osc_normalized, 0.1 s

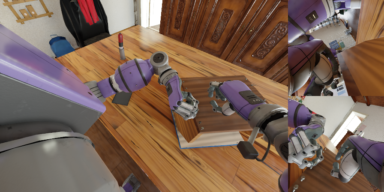R 451 51 242, 30 38 -88, 50 72 48, 1, tips 18 35 107, 18 59 108, 6 43 74, -10 40 66. L 398 54 218, 31 -92 -23, 95 31 1, 0, tips 18 -39 106, 19 -52 108, 7 -44 71, -10 -41 63. Base. Head 44 52. Camera 139 52 547, 44 43 -79, 70 -71 0

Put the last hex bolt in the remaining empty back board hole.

[0.000, 0.000, 0.000, 0.000, 0.000, 0.000, 0.97, 0.000, 0.000, 0.000, 0.000, 0.000, 0.000, 0.000, 0.000, 0.000, 0.000, 0.000, 0.000, 0.000, 0.000, 0.000, 0.000, 0.000, 0.000, 1.00, 0.000, 0.006, 0.000, 0.000, -0.007, 0.000, 0.000, 0.000, 0.000, 0.000, 0.000, 0.000, 0.000, 0.000, 0.000, 0.000, 0.000]
